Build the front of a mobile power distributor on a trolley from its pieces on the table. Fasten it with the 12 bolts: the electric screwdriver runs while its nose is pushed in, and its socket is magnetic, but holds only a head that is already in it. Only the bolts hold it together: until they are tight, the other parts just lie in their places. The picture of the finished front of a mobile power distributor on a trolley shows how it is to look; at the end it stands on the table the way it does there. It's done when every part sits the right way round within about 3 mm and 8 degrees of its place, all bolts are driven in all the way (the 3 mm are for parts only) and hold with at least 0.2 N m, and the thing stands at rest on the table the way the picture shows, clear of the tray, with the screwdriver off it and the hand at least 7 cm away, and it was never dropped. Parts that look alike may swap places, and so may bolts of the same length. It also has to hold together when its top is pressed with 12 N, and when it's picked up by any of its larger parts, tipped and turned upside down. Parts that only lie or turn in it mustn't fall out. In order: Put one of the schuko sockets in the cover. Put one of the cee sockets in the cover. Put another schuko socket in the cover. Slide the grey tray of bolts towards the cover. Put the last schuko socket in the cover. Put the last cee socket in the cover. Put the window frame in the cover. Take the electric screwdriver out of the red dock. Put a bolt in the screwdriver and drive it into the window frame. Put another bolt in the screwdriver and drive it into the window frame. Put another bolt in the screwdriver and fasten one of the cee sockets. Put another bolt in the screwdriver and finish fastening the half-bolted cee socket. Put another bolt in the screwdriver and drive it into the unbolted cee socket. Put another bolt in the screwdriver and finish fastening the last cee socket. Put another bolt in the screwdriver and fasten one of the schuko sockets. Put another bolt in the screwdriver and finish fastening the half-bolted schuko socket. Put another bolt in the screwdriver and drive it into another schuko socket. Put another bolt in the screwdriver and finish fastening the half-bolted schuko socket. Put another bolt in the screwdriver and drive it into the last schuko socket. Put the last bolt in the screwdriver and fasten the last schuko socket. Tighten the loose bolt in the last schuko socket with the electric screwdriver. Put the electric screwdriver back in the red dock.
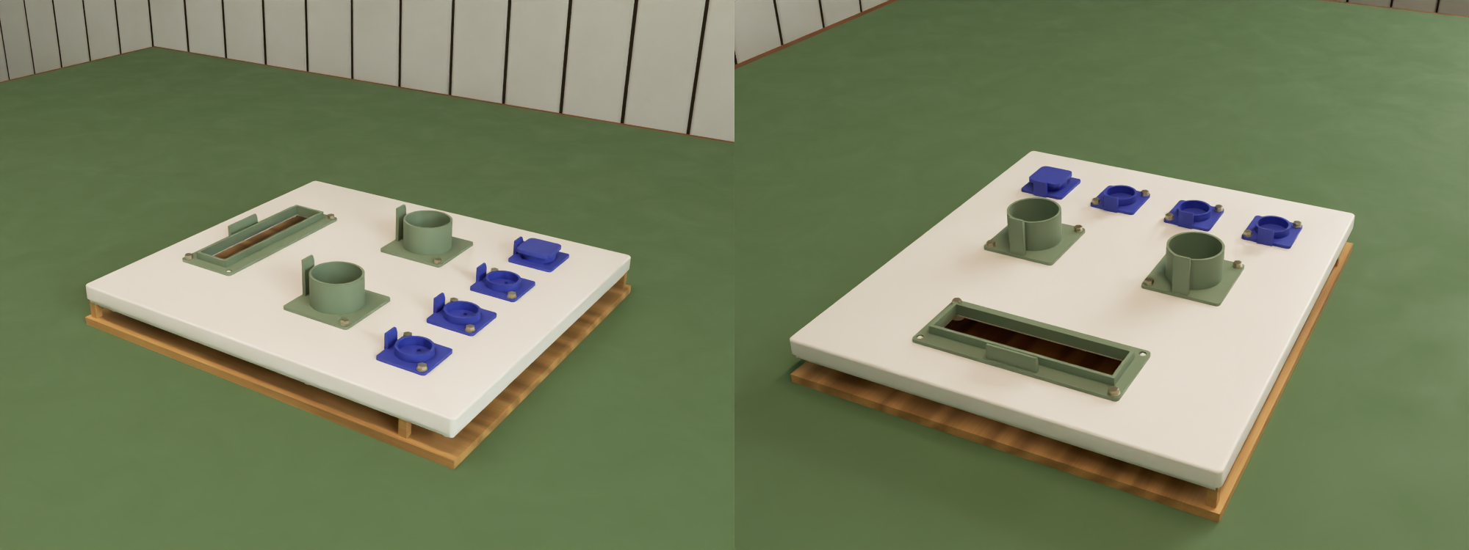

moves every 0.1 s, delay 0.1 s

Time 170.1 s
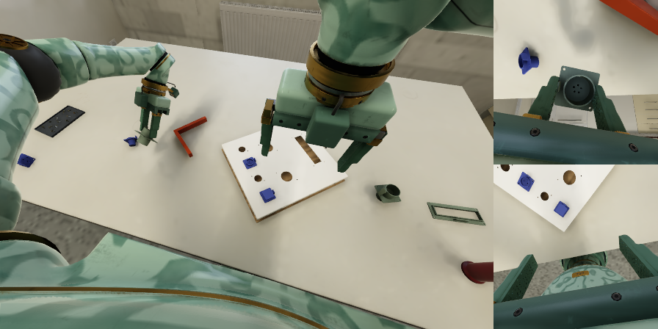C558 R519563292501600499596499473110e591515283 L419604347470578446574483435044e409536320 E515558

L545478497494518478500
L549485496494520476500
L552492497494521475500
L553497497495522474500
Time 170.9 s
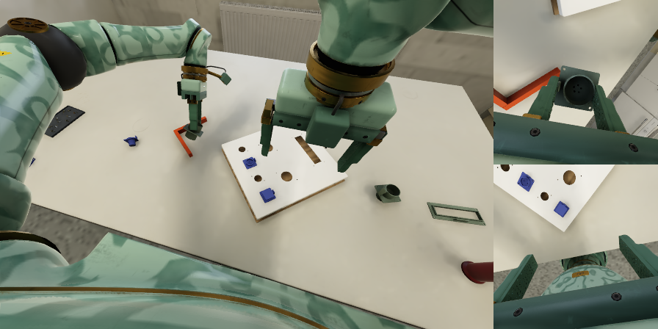C558 R519563292501600499596499474110e591515283 L461599346495584445492445417044e423536324 E515558

L555501496500523473500
L555500496501523473500e524514502
L554500496502523474500
L553501497504523474500
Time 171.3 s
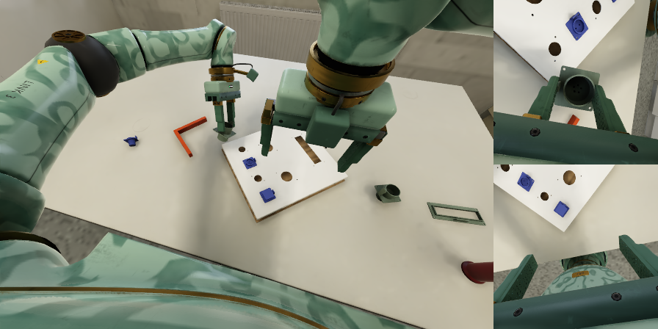C558 R519563292501600499596499474110e591515283 L484601346508583445444458428044e434541325 E515558

L554501497505523474500
L551503497505521475500
L545506497505518478500
L534509497504514484500
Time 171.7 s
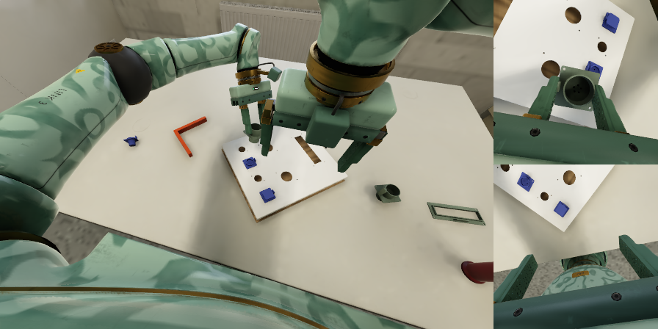C558 R519563292501600499596499473110e591515283 L507603346520582446414488450044e447545325 E515558

L523512498503510489500
L513513499502505493500
L505512499
L501508500501500499500
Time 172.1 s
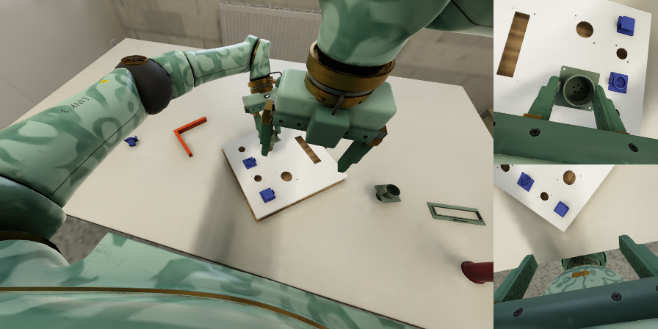C558 R519563292501600499596499474110e591515283 L514608346524581446409499458044e452548323 E515558

hold
hold
hold
hold
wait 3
